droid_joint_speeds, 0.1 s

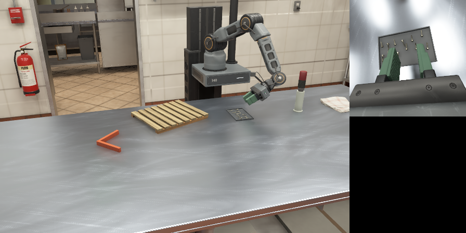R joints -21 57 91 -53 75 -29, 506 15 74, -6 -84 -54, -100 7 -1, 32. Torso joints 496. Base. Camera 1879 -716 638, -89 22 -40, 25 97 -2

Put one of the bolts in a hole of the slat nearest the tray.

[-0.01, 0.18, -0.17, 0.03, 0.01, 0.02, 0.74, 0.000, 0.000, 0.000, 0.00]
